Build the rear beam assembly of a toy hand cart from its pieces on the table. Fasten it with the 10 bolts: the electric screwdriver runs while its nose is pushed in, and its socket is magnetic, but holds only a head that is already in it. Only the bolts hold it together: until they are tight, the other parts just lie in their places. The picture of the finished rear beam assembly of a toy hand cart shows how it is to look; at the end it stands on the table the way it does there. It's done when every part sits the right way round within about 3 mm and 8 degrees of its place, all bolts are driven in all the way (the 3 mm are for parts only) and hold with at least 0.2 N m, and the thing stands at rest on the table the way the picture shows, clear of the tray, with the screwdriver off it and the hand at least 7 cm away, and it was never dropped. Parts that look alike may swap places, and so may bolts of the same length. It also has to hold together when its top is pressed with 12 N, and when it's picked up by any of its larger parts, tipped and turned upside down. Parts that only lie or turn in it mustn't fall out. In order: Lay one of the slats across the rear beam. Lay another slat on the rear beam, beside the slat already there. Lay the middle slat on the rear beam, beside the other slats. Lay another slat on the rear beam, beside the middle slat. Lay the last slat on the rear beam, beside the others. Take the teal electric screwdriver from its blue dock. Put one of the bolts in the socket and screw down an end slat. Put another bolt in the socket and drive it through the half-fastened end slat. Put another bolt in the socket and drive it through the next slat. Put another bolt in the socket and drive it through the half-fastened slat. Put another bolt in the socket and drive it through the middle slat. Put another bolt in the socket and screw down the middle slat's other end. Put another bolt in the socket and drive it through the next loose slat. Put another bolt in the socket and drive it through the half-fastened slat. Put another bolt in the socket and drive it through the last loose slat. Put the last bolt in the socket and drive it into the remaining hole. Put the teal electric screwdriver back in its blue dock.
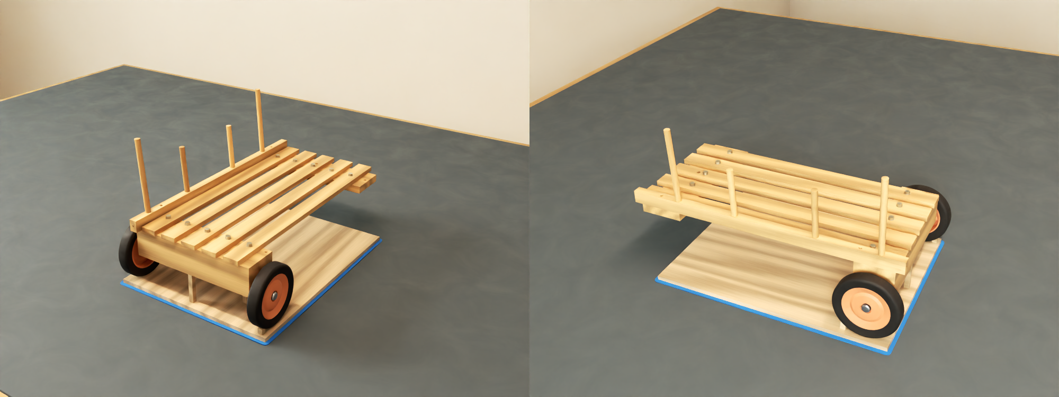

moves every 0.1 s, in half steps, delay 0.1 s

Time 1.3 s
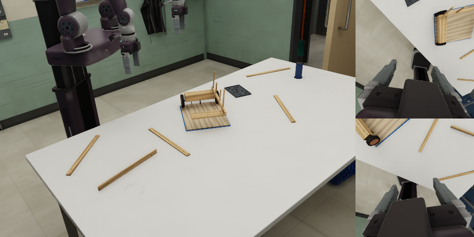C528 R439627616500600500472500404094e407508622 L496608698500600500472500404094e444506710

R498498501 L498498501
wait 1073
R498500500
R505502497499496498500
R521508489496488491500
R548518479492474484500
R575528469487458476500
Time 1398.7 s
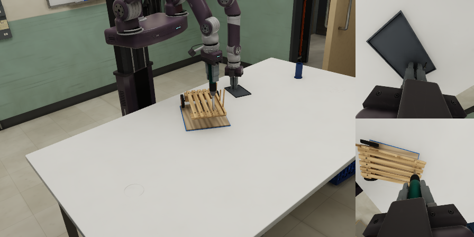C528 R528639595502600501550500413031e491526619 L567697700500600500410500544010e558570703

R498508501
R498510501
hold
R496504501
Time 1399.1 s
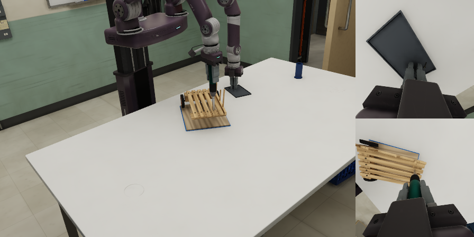C528 R528640595502600501550500413031e491527618 L567697700500600500410500544010e558570703

R496504501
R498506501
R498508501
hold
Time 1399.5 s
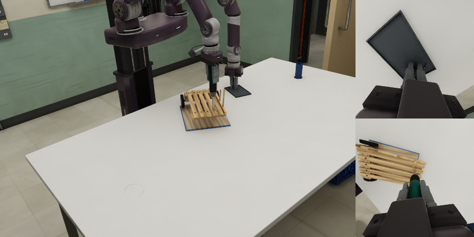C528 R528640595502600501550500413031e491527618 L567697700500600500410500544010e558570703

hold
R496506501
hold
R496506501500502500500
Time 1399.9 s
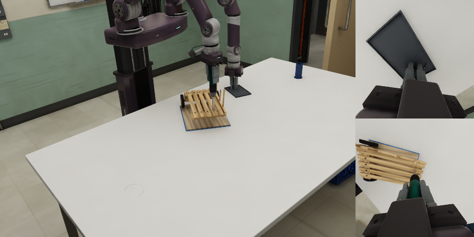C528 R528640595502600501550500414031e492528618 L567697700500600500410500544010e558570703

hold
R498508501
hold
hold
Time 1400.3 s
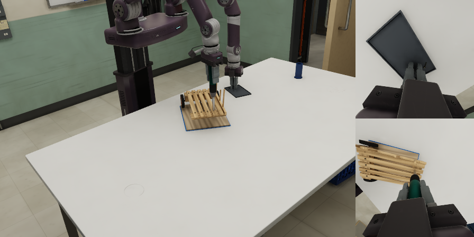C528 R528640595502600501549500413031e492528618 L567697700500600500410500544010e558570703

R496506501
hold
hold
hold
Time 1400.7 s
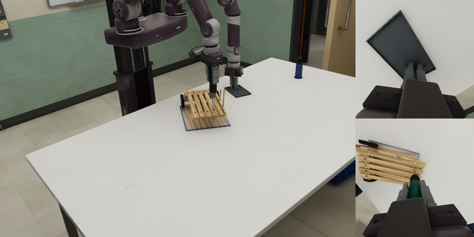C528 R528641595502600501550500413031e492528618 L567697700500600500410500544010e558570703

hold
R496508501
hold
hold
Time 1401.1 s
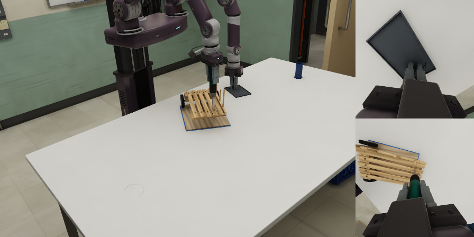C528 R528641595502600501550500413031e492528618 L567697700500600500410500544010e558570703

hold
hold
hold
hold
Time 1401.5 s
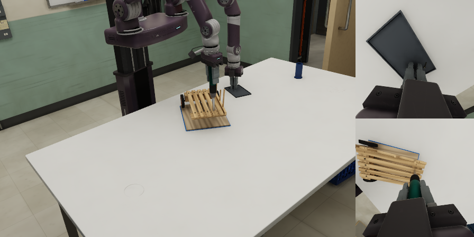C528 R528641595502600501549500413031e492528618 L567697700500600500410500544010e558570703

R498508501
R498508501500502500500
hold
hold
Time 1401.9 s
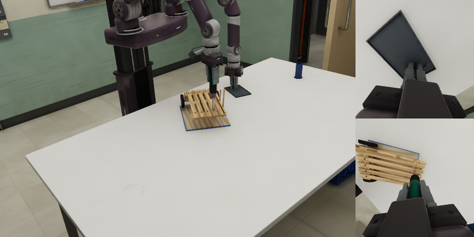C528 R528641595502600501549500413031e492528618 L567697700500600500410500544010e558570703

hold
hold
hold
R496508501
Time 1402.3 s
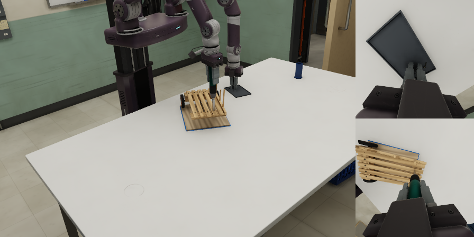C528 R528641595502600501549500413031e492528618 L567697700500600500410500544010e558570703

hold
hold
hold
hold
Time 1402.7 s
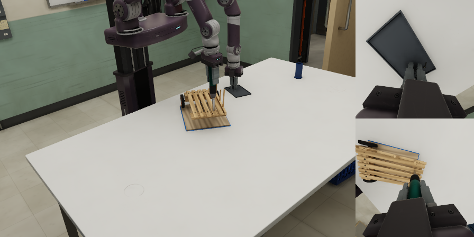C528 R528641595502600501549500413031e492528618 L567697700500600500410500544010e558570703

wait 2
Re492516506
hold
R495506503
L498500500500500500497
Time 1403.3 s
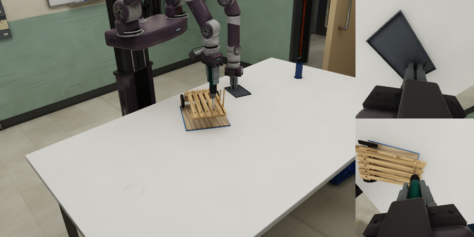C528 R528641595502600501549500413031e491530619 L567696700500600500410500544010e558570704

R498504501
R498500501 L498498500500500500497
R495494503
R495486503
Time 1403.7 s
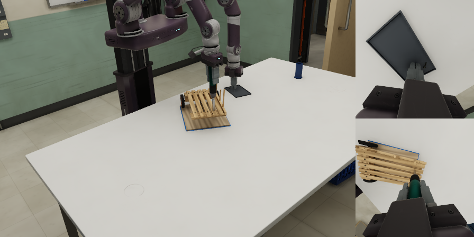C528 R528641595502600501549500413031e490529619 L567696700500600500410500544002e558570703

R497474503
R498460501
R498456501 L497498503500500500506
R498464501
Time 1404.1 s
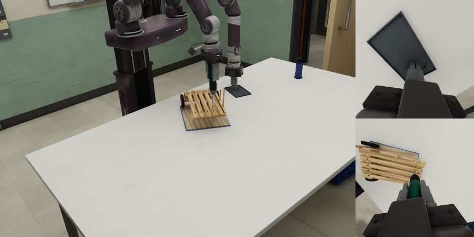C528 R528636595502600501549500413031e489526620 L567696700500600500410500544002e558570703

R498474500
R498486500
hold
hold
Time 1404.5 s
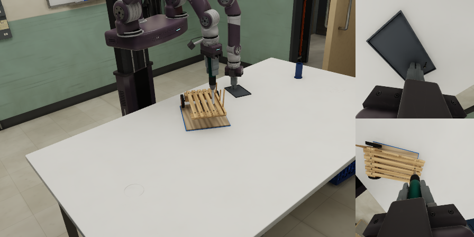C528 R528631595502600501549500413031e487523621 L567696700500600500410500544002e559570703

R498496501
hold
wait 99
L498494501
L496488501
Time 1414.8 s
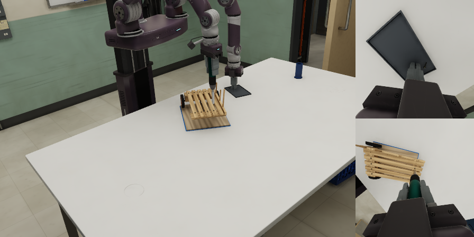C528 R528631595502600501549500413031e487523621 L567696700500600500410500544002e559570703

L494480501500496500500
L492474498498490501500
L485470494497476505500
L478466489496462509500
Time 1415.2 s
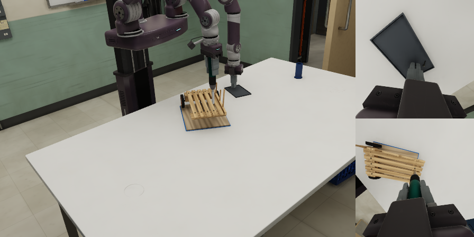C528 R528631595502600501549500413031e487523621 L567693700500600499409500541002e558566704

L474468481495450513500
L468474480494442517500
R496496507500502498500 L466474480495436519500
R492494515503506497500 L464474479497432520500
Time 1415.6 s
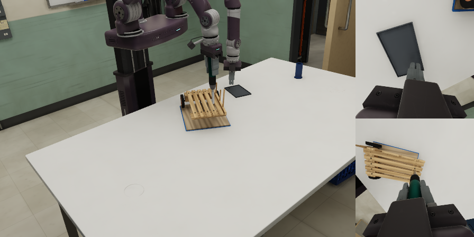C528 R528631595502600501549500413031e487523621 L562687696492600495401493508002e559560702

R487492530508512494500 L462472479499432522500
R479492546511520490500 L462472479499432522500
R473490559513526487500 L464474479500434525500
R469486571518530484500 L466474480502436525500
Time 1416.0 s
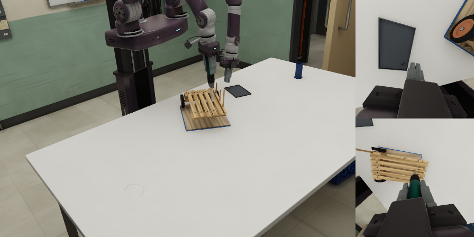C528 R526631600507600505541502409031e485519623 L555681691482598487411478460002e560556701

R467486577523534483500 L466474480504436526500
R468486581524534485500 L466472478506436528500
R468486581524534485500 L464474477508438529500
R467486578526532486500 L464476479510440529500
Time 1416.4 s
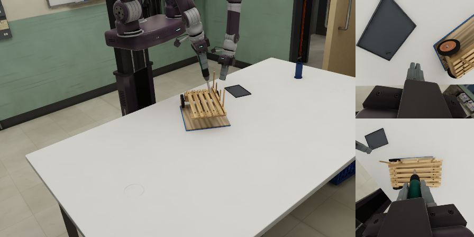C528 R520629616521596516519511403031e478513628 L548676686472594479445467424002e561552700

R464486580528532488500 L466474480511440531500
R464484584529532489500 L466472478512440534500
R466484582529532489500 L464470477514440536500
R469486577529530489500 L464470477516440537500
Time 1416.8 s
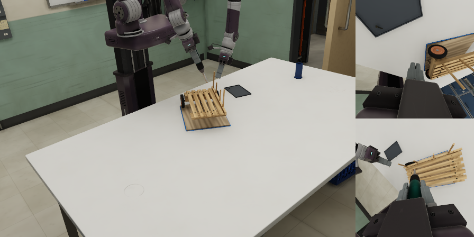C528 R513626633535590526498529404031e469511634 L541670682463589472491467406002e561550699

R470488573531528491500 L466470478518440537500
R471488571530526493500e487502511 L470472478518444535500
R479494561524520493500e505502503 L472476481517452533500
R490502549518514494500 L476480482515458530500
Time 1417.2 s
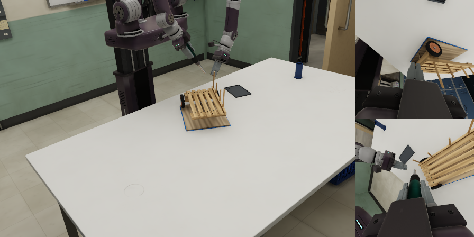C528 R507624648548580535481549415031e462511639 L534664677454582465538483409002e561548697

R498510533511508496500e521516499 L482484488511468523500
R505512522 L487488495507480514500
R505508514 L492494498504490507500
R504504507
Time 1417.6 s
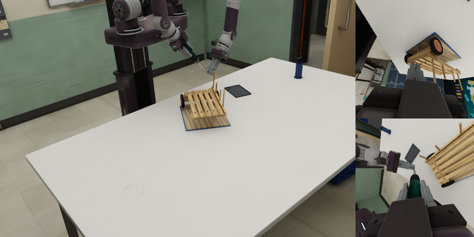C528 R507626656552576538476556421031e466514639 L531661674450577460560499420002e561548697

R501500504
hold
hold
hold
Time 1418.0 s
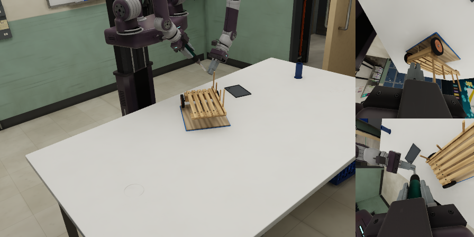C528 R508627657552576538477556421031e467515640 L530661674449576460562500421002e561548696

hold
hold
R498498501502500499500
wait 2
R498496500
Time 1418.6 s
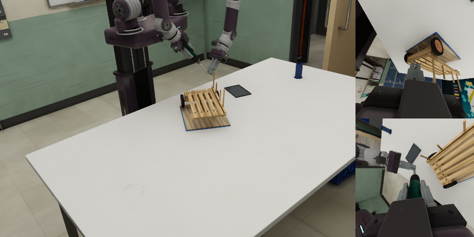C528 R508627657553576539477557421031e467515639 L531661674449576460561500421002e561548696

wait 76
L498498501
L493494502500502500500
L491490502503506503500
L492490500505508503500
L492492498505506503500
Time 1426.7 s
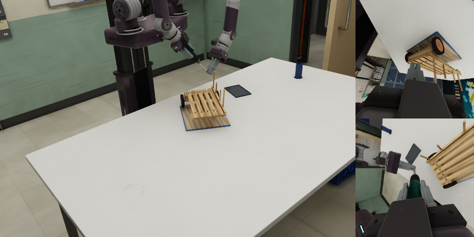C528 R508627657552576539477557421031e467515639 L530660674448576462560501420002e560547696

L494490499501504502500
L494490499
L494492499
hold
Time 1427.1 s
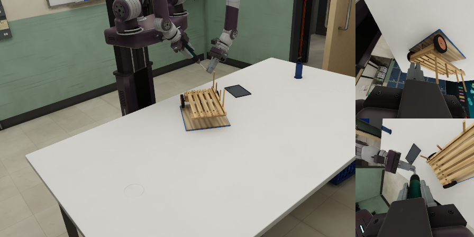C528 R508627656553576539477557421031e467515639 L529659673445576465557504418002e559545694

L496496501
hold
L496496499
hold
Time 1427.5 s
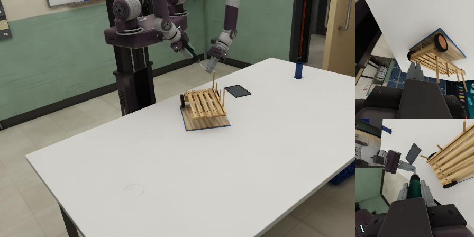C528 R508627657552576539477557421031e467515639 L528658673445576465557504418002e559545694

hold
L498498501
hold
hold
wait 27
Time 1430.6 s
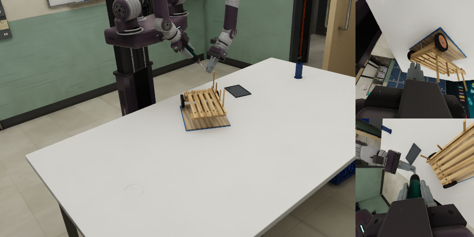C528 R508627657552576539477557421031e467515639 L528658673445576465557504418002e559545694

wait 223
L498500501500500500515
L498500501500500500508
hold
hold
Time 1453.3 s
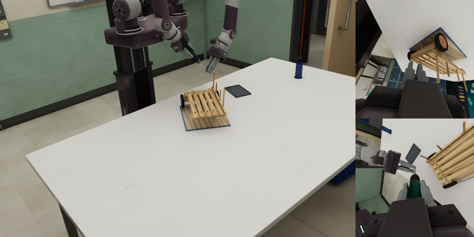C528 R508627656553576539477557421031e467515639 L528658673445576465557504418010e559545694

hold
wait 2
R496494501
R492490498
R489482495
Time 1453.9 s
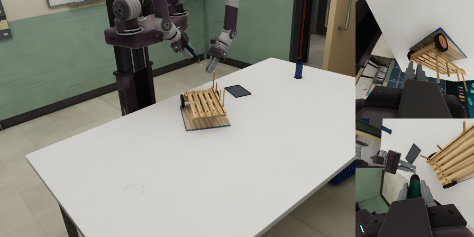C528 R508627657553576539477557421031e467515639 L528658673445576465557504418010e559545694

R489474493
R491458494500500500500e483464502 L503498505
R493446496500500502500 L508498508
R499436496497500503500 L517500516497504497500
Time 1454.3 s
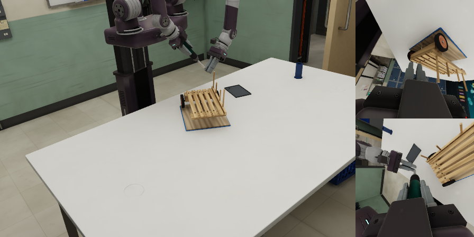C528 R506621655552576539477557421031e463510640 L528658673445576465557504418010e559545694

R509438498494500507500 L524504522493510494504
R521446499491500512500 L531504526486522489500
R533462498485500519500 L529508523479532483500
R544478496481500526500 L524510520472542479500
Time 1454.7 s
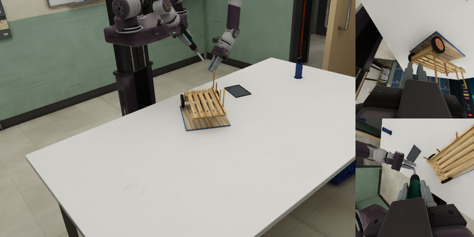C528 R508609654547581535473551418031e458498645 L533659677445576465551497414014e562545699

R548490497479498528500e547480517 L517512514471548477500
R550496498477500527500e551492518 L513512513469548476500
R548496497477500525500e549502520 L511512513471546477500
R546500499477500525500e551514518 L513514515469548476500
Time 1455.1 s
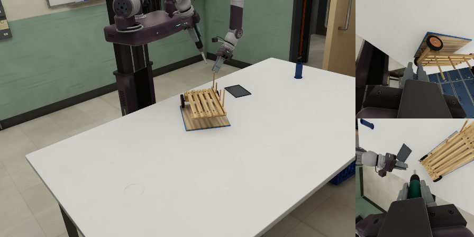C528 R518608653528594521465531411031e467493649 L538661680447578467518472406014e564547702

R542506496477502525500 L515516516467552474500
R538520495480502522500e558534516 L515516516467554474500
R530536495483502519500 L515518516467554474500
R517556496489502512500 L513518515467554476500
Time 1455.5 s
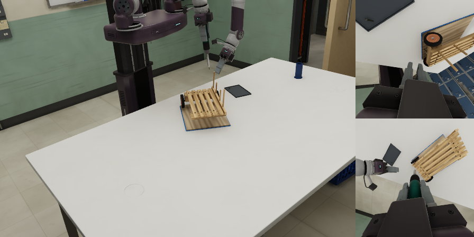C528 R527610652509599505461508408031e479498653 L541665684449579468477451416014e566550705

R507572498495500505500 L513518515467558474500
R499576498499500504500 L513520515467560474500
R495566497500500502500 L515522516467560474500
R497548497 L515522514467558474500
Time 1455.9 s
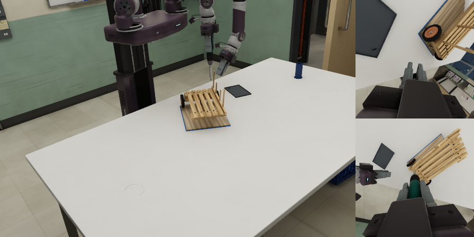C528 R531625652503600500461501408031e491509654 L545669687450581469438442448014e567553707

R496532499e527522498 L513522513469556474500
R496518501 L515520514471554477500
R496508501 L517520514469558476500
R494504499 L515522514469560474500
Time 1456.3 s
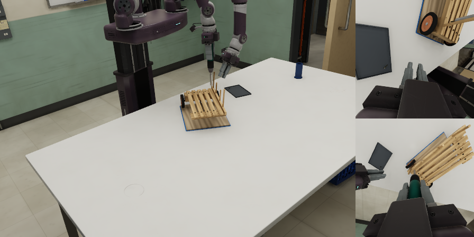C528 R531633651503600499461501408031e497514654 L549674690452583471415448493014e568557710

L515522514469562474500
R496496499 L515522514471560477500
L515522516471556477500
L515524516473556477500
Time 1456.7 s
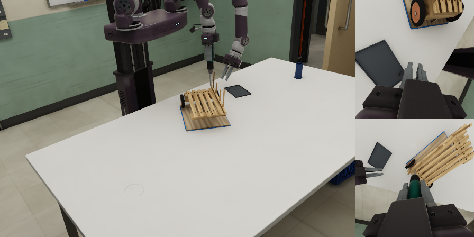C528 R531634651503600500461501408031e497514654 L552679693454584473415467542014e568562712

L515528514473558477500
L513528513476552480500e506526508
Re502502500 L511526513479542483500
L504522509486530489500e492524508
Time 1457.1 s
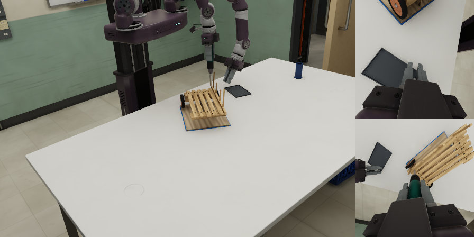C528 R531634651503600500461501408031e496515654 L556685696456586474436491577014e568567714

L501516502494516492500
L498514501497506495500e485518503
Re496506501 L496508499
L498502500
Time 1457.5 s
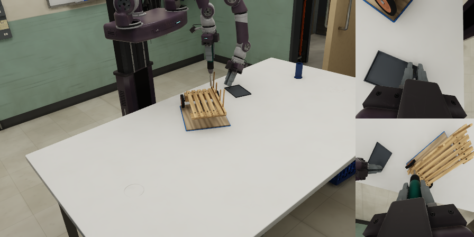C528 R531634651502600500461501408031e498514653 L557690698457587475448500586014e567572716

hold
hold
hold
hold
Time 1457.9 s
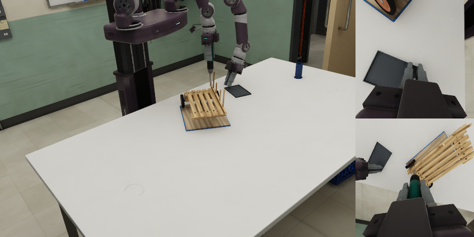C528 R531634651503600500461501408031e497514654 L557690698458587474448500586014e566572716

hold
hold
hold
hold
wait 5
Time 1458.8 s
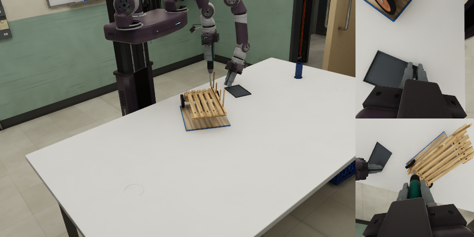C528 R531634651503600500461501408031e497514654 L557690698458587474448500585014e566572716

hold
hold
hold
hold
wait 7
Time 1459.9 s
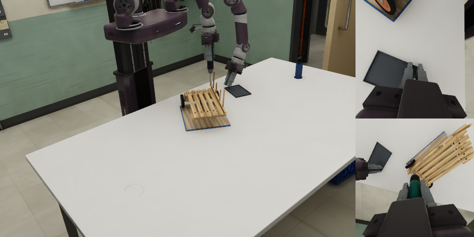C528 R531634651503600500461501408031e497514654 L557690698458587474448500585014e566572716

hold
hold
hold
hold
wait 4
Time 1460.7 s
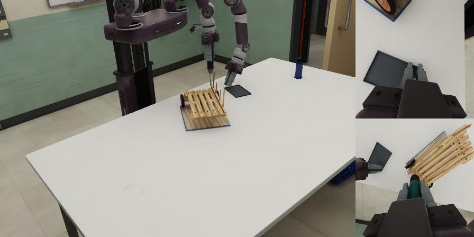C528 R531634651503600500461501408031e497514654 L557690698458587474448500585014e566572716

hold
hold
hold
hold
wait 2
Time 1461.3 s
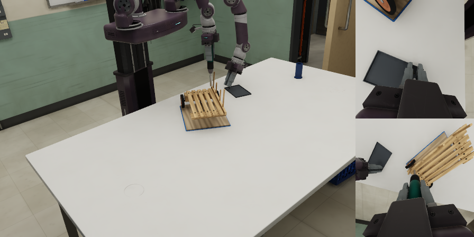C528 R531634651503600500461501408031e497514654 L557690698458587474448500585014e566572716

hold
hold
hold
hold
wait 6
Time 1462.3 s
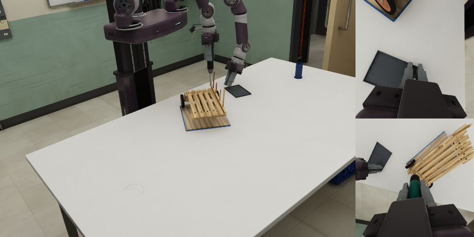C528 R531634651503600500461501408031e497514654 L557690698458587474448500585014e566572716

hold
hold
hold
hold
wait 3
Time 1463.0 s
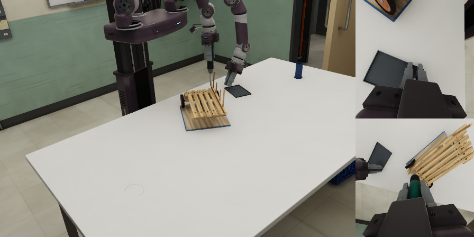C528 R531634651503600500461501408031e497514654 L557690698458587474448500585014e566572716

hold
hold
hold
hold
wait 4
